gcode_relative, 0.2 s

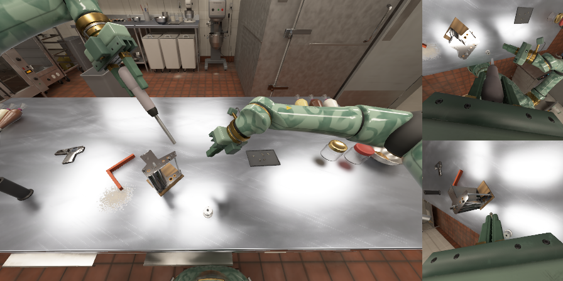R 468 1 192, 7 57 -82, 37 -78 -51, 2. L 514 192 405, -34 -46 -82, -10 -85 52, 34. Base. Head 0 46. Camera 162 0 575, 69 0 -72, 0 -100 0

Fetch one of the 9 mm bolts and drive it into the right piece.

T1 G91 G1 X-5.4 Y14.5 Z6.3 A0.4 B-5.2 C6.4 S0.2
T2 G91 G1 X0.0 Y0.0 Z0.0 A0.0 B0.0 C0.0 S24.4
